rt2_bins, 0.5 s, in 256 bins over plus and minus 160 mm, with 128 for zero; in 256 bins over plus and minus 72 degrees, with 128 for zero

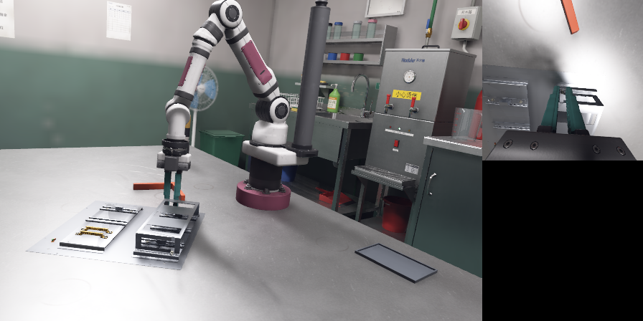R 313 4 28, 3 5 -100, -79 61 0, 12. Camera 711 862 376, -57 -79 -22, -82 56 10

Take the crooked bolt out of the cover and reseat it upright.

0 128 128 125 128 128 128 216
